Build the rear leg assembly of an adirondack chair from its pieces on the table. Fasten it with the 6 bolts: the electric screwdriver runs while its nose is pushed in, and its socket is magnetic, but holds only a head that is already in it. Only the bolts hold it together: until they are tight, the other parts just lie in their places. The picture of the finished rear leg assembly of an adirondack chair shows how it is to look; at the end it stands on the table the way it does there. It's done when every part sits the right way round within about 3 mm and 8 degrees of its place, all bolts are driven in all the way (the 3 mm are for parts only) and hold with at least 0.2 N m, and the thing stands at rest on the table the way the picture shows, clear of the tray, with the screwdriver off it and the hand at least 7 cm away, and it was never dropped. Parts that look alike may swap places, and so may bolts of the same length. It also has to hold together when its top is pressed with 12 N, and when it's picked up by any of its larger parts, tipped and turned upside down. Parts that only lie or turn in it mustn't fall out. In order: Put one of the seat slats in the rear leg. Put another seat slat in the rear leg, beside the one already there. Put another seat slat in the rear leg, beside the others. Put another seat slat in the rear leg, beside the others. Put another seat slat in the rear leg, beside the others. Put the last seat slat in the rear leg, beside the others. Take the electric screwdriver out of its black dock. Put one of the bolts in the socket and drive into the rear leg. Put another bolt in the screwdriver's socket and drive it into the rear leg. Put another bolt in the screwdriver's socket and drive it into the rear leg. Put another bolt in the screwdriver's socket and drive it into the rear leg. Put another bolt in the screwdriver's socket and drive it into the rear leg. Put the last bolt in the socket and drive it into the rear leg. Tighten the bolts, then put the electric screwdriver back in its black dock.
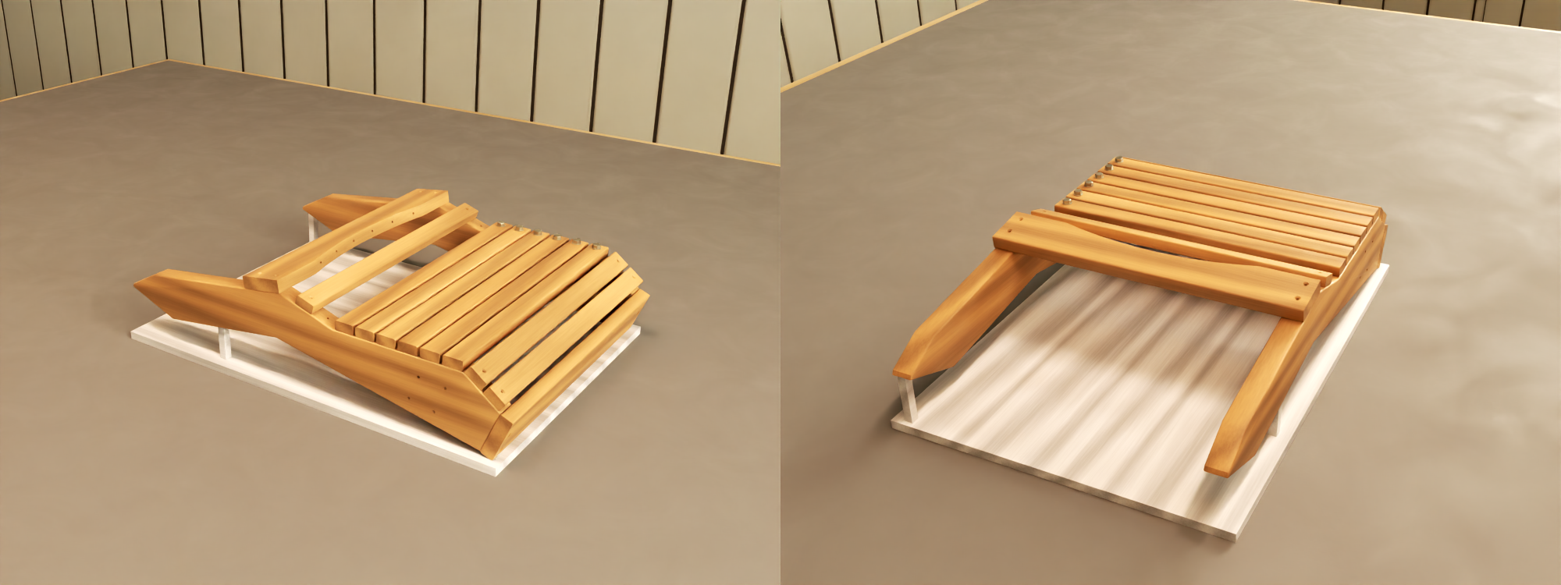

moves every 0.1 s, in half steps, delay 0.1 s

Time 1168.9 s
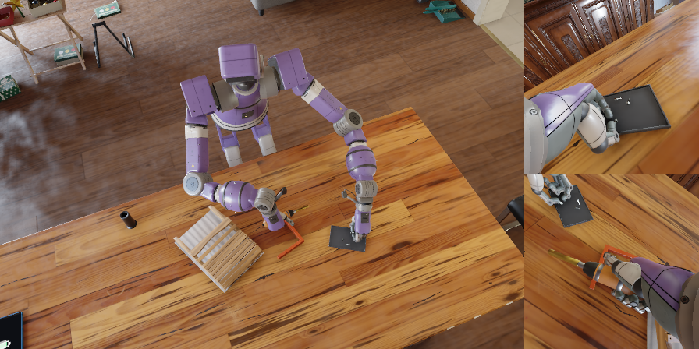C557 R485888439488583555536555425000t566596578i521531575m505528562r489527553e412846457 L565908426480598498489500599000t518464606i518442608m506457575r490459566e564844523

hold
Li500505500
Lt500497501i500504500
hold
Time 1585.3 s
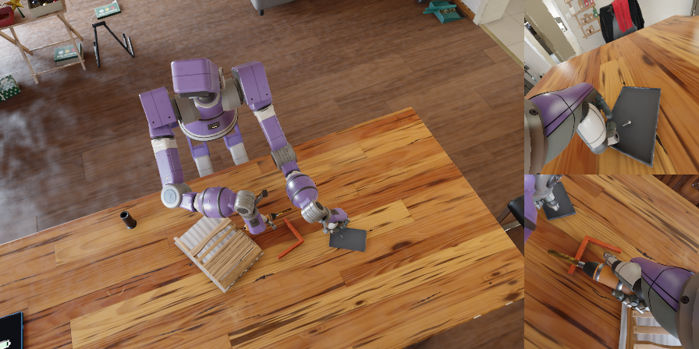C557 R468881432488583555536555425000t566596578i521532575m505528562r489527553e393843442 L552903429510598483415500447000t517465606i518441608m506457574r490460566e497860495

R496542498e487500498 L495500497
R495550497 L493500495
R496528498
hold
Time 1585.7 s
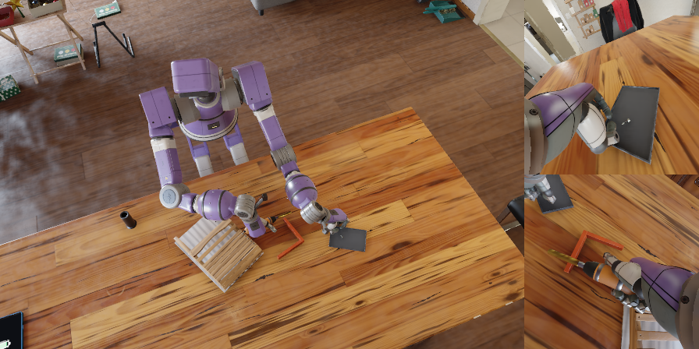C557 R467888432488582555536556425000t566596578i521532575m505528562r489527553e391844443 L551903429510598483415500447000t517465606i518441608m506457574r490460566e496860494

L501498501499500499500
hold
L499500501
hold
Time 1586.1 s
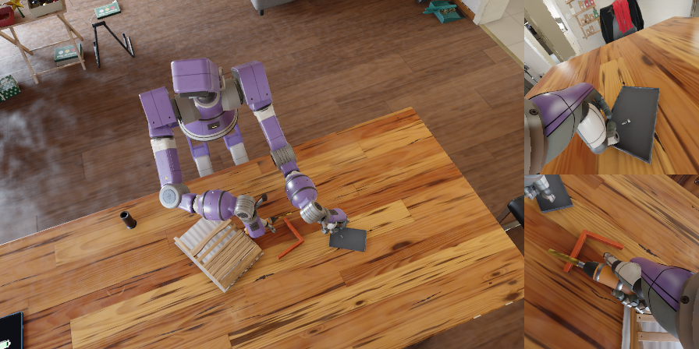C557 R467888432488583555536555425000t566596578i521532575m505528562r489527553e391844443 L551903429511598482415500447000t517465606i518441608m506457574r490460566e496860495

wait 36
L503502497
L508504488500502500500
L513508478500504500500
L513512475500506500500
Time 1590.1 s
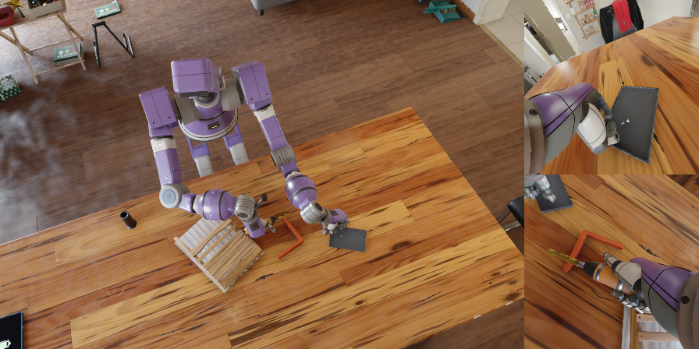C557 R467888432488583555536555425000t566596578i521532575m505528562r489527553e391844443 L551904428511598482415500448000t517465606i518441608m506457574r490460566e496859494

L511512479
L506514489500502500500
L501514499
hold
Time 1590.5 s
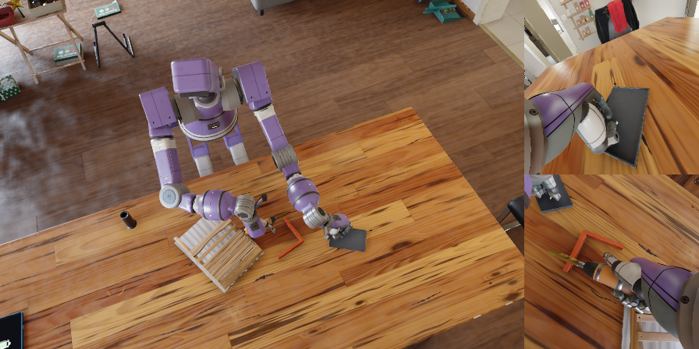C557 R467888432488583555536555425000t566596578i521532575m505528562r489527553e391844443 L553906424510598482413500450000t517465606i518441608m506457574r490460566e497855490

hold
hold
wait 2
L500502500
L503506500501502499500
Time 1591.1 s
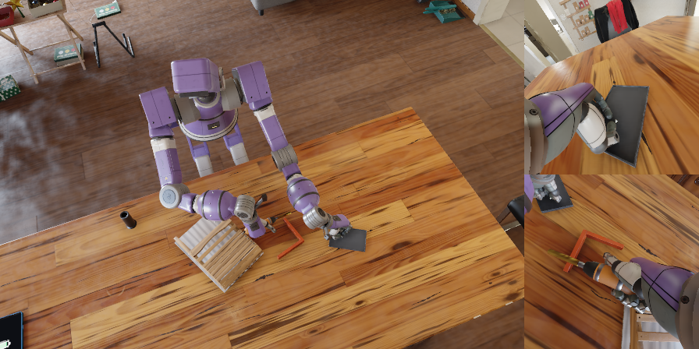C557 R467888432488583555536555425000t566596578i521532575m505528562r489527553e391844443 L553907424510598482413500450000t517465606i518441608m506457574r490460566e497855490

L501508499
L500506500
L500504500
L500506500
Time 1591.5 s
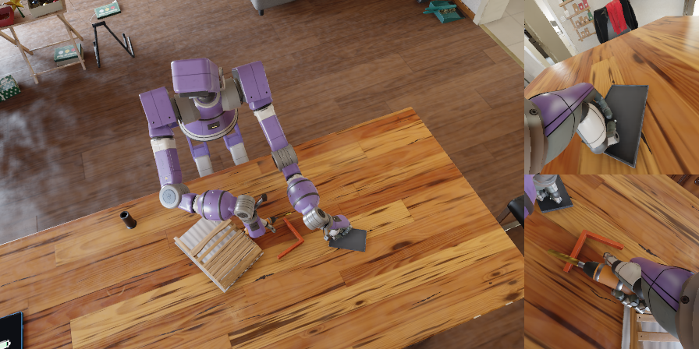C557 R467888432488583555536555425000t566596578i521532575m505528562r489527553e391844443 L554908424511598482413501451000t517464606i518441608m506457574r490460566e497855490

L500506500
L499508501
L499506501t500501501
hold
Lt500497501i500505500
hold
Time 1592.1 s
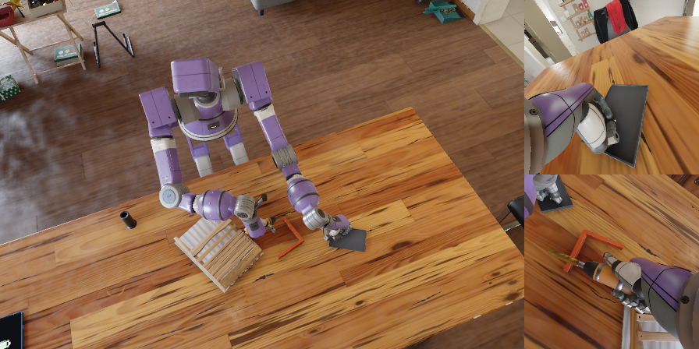C557 R467888432488583555536555425000t566596578i521532575m505528562r489527553e391844443 L554909424511598482413501451000t517464606i518442608m506457574r490460566e497855490

hold
Lt500498500i501504500
Lt500498500
hold
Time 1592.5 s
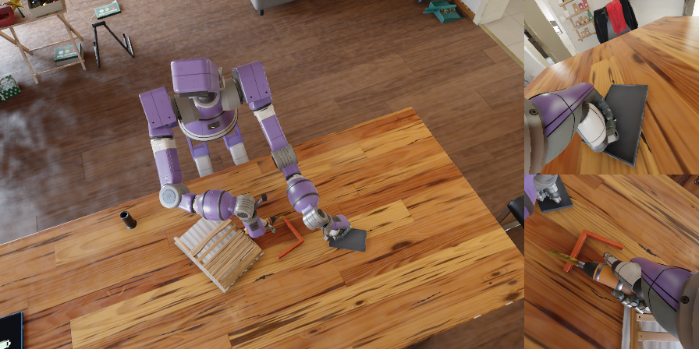C557 R467888432488583555536555425000t566596578i521532575m505528562r489527553e391844443 L554909424511598482413501451000t518461606i519447608m506457574r490460566e497855490

Lt500501500i499500500
L501504501t500499499i500502499m500500499r500499499e489502497
L501498501i500503498m500500497r500500497
L499490501t500497499
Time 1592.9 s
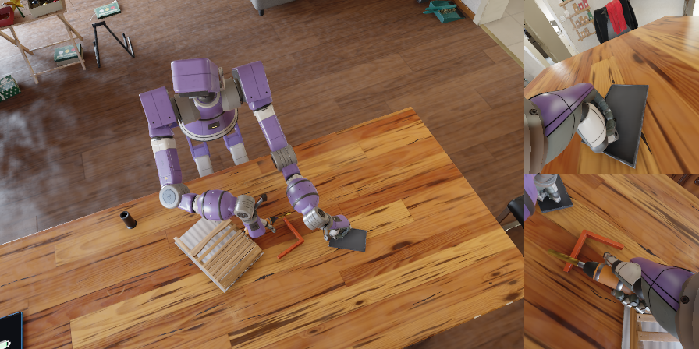C557 R467888432488583555536555425000t566596578i521532575m505528562r489527553e391844443 L554908424511598482413501451000t518461605i519448607m506457573r490460565e496855489

L499476501i501504498m500500497r500500497
L500466500t501496498m500500497r500500497
L500474500m500500497
L500490500m500500497r500500497
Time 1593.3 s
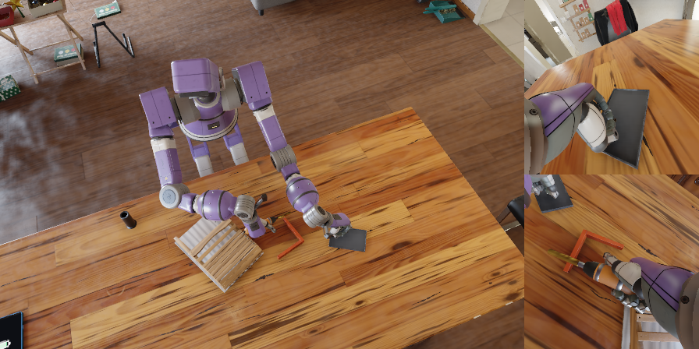C557 R467888432488583555536555425000t566596578i521532575m505528562r489527553e391844443 L554904424511598482413501451000t518461606i520448607m506457569r490460561e496856490

Lt500496498m500500497r500499497
Lm500500497
Lm500500497r500499498
Lr500499498
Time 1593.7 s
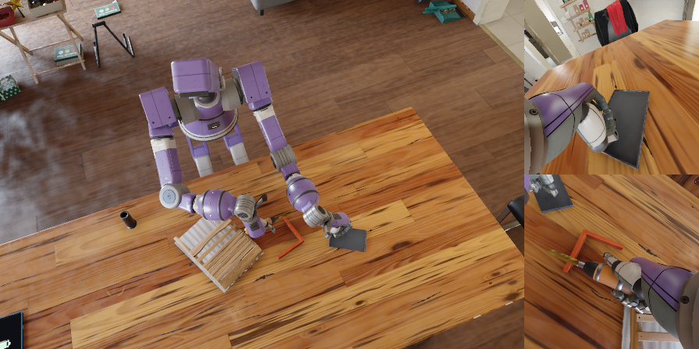C557 R467888432488583555536555425000t566596578i521532575m505528562r489527553e391844443 L554903424511598483413501451000t518461606i520448608m506457565r490459558e496856490

Lm500499498
Lr500499499
Lr499499499
Lm500499499
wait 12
Lt501496498
hold
hold
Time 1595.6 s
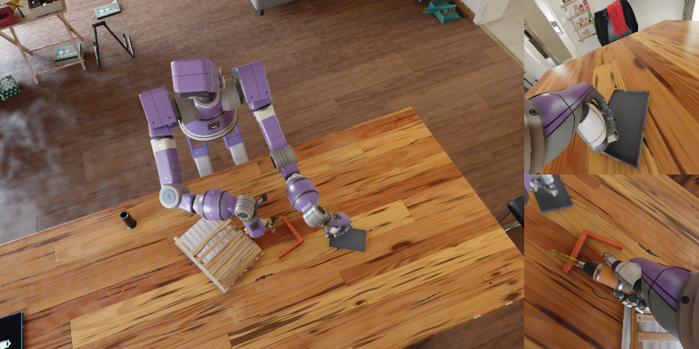C557 R467888432488583555536555425000t566596578i521532575m505528562r489527553e391844443 L554903424511598483413501451000t518461606i520448608m506455563r489457556e496856490

hold
Le512498505
Le524496508
Le529494512
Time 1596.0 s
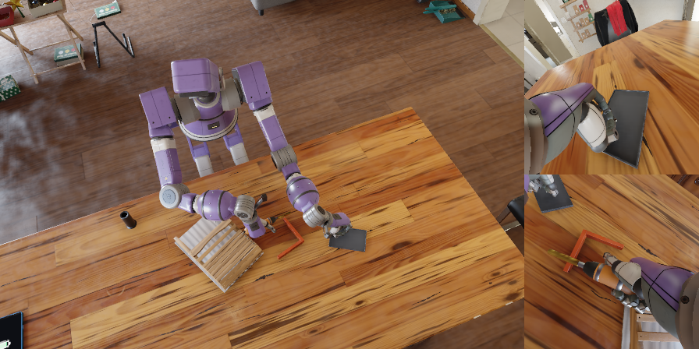C557 R467888432488583555536555425000t566596578i521532575m505528562r489527553e391844443 L554903424511598483413501451000t518461606i520448607m506455563r489457556e498855491

Le529494509
hold
hold
hold
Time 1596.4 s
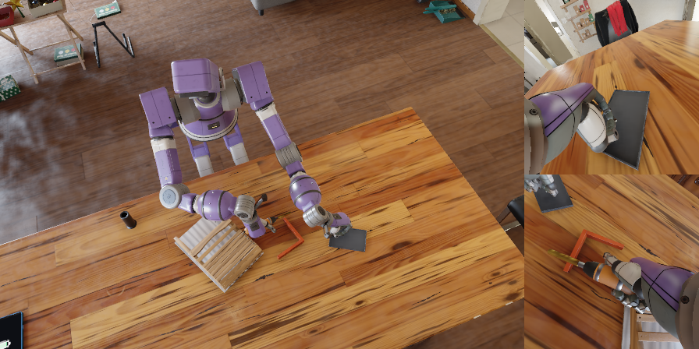C557 R467888432488583555536555425000t566596578i521532575m505528562r489527553e391844443 L554903424511598483413501451000t518461606i520448607m506455563r489457556e502855492

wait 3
L499500501499502501500
L493498504497508497500
L484496509495516494500
L475492514492524491500
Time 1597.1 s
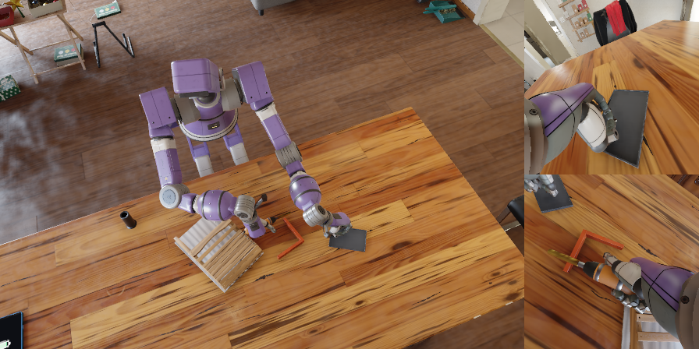C557 R467888432488583555536555425000t566596578i521532575m505528562r489527553e391844443 L553903424511598481412501453000t518461606i520448607m506455563r489457556e502856493

L469490519491530490500
L465490521492534488500e510542577
L465492521492532488500
L465492521491534487500
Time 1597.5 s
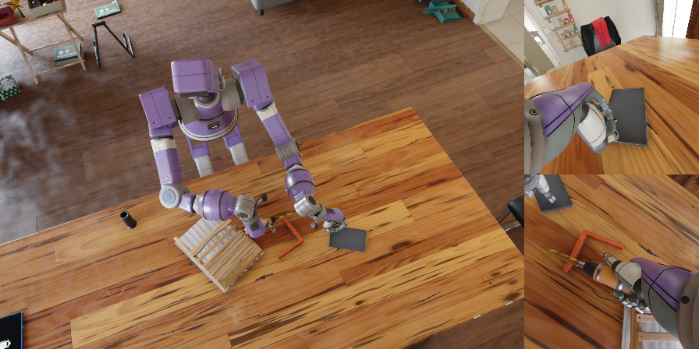C557 R467888432488583555536555425000t566596578i521532575m505528562r489527553e391844443 L546900428514595473404506474000t518461606i520448607m506455563r489457556e503867510

L465492521489534488500
L465490521489534488500
L468490521491532490500
L468490521489534488500
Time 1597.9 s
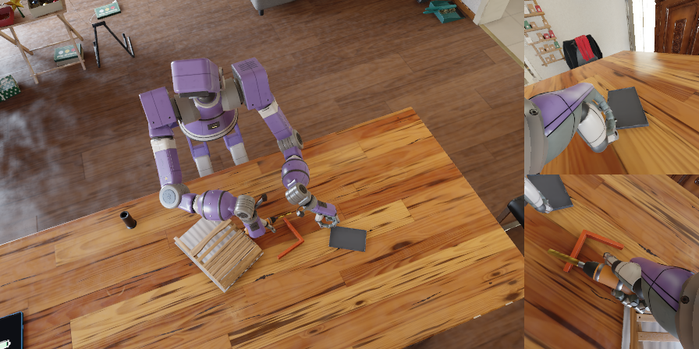C557 R467888432488582555536555425000t566596578i521532575m505528562r489527553e391844443 L540899431514592464401513494000t518461606i520448607m506455563r489457556e504871522

L466490519489534488500
L466490519489534488500e524494567
L468490521489534488500
L468490521489534488500
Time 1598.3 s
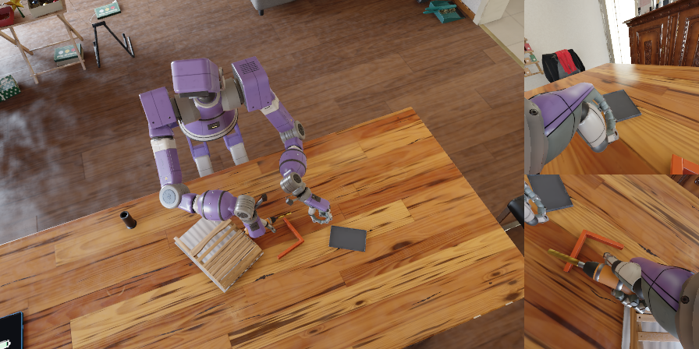C557 R467888432488582555536555425000t566596578i521532575m505528562r489527553e391844443 L533896435512588454404522516000t518461606i520448607m506455563r489457556e507871536

L466492519492534488500
L466490519492534488500
L468490518489534488500
L466490519489534488500
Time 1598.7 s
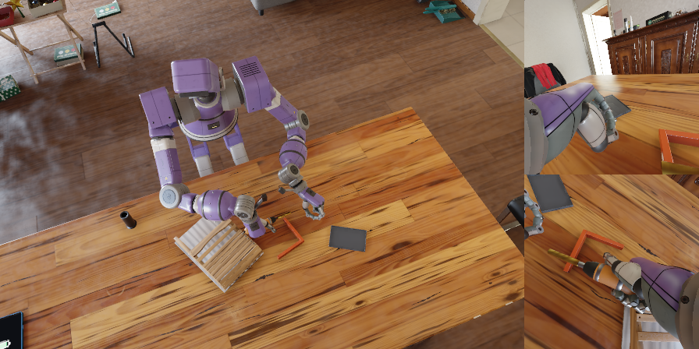C557 R467888432488582555536555425000t566596578i521532575m505528562r489527553e391844443 L525894439507584446414533539000t518461606i520448607m506455563r489457556e513867551

L466490519489534488500
L466488519489534488500e529468544
L468490518491534490500
L468490518491534490500
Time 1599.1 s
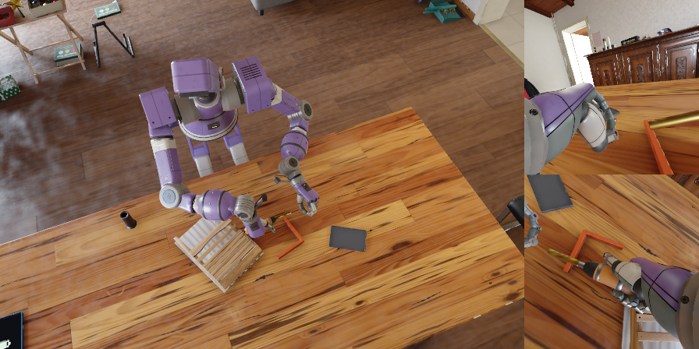C557 R467888432488582555536555425000t566596578i521532575m505528562r489527553e391844443 L518891442501579439429544555000t518461606i520448607m506455563r489457556e518861560

L469490519491532490500
L474492515492528491500
L480494510493520493500
L482496500
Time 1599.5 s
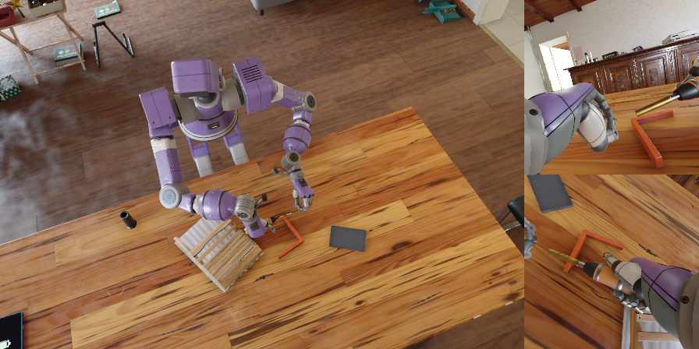C557 R467888432488583555536555425000t566596578i521532575m505528562r489527553e391844443 L511890445493576435446552566000t518461606i520448607m506455563r489457556e520857566

L482496495499504501500
L489496494
hold
hold
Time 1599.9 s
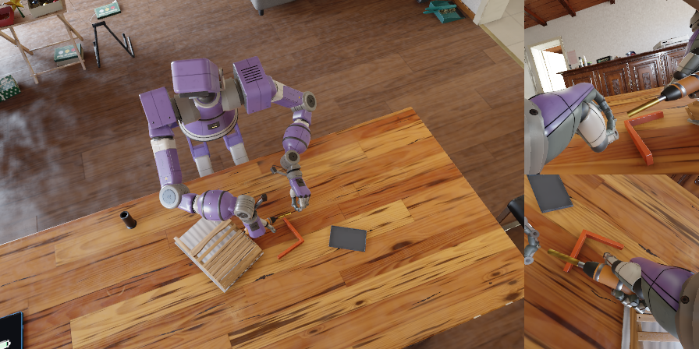C557 R467888432488583555536555425000t566596578i521532575m505528562r489527553e391844443 L509889445491575434448552567000t518461606i520448607m506455563r489457556e520858565

L500500500
hold
L499500499t501493497i501506497m500500501r501500501
L495498497t501490495i501509495
L490496495i501509494
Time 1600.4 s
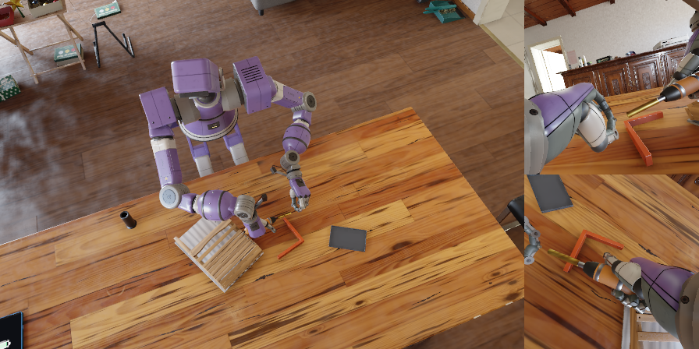C557 R467888432488583555536555425000t566596578i521532575m505528562r489527553e391844443 L508889445491575434448552567000t518461606i520449608m506455563r490457556e520858565

L489496494t501489494i501510494r500500499
L490498495i501510493m500500499
hold
hold
